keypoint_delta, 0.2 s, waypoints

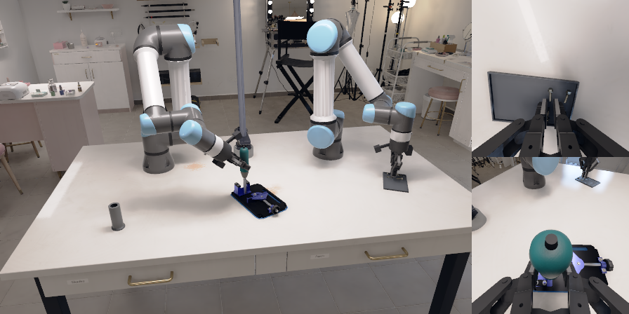R 9 631 1234, 64 66 39, 53 0 -85, 35. L 662 744 1362, 0 100 0, 21 0 98, 10. Camera 785, -1 44 90, 100 3 0

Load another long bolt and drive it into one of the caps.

R500502501504501491494501507 L496503501499500500501500500
